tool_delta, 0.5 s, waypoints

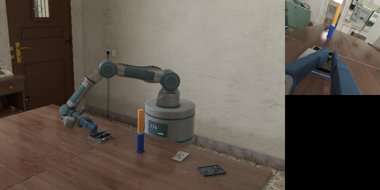R -282 685 1713, 76 23 -61, -61 -8 -79, 12. Base. Camera 1505, 0 27 96, 100 -1 0

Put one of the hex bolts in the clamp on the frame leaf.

R498500499500500500496 B500500500
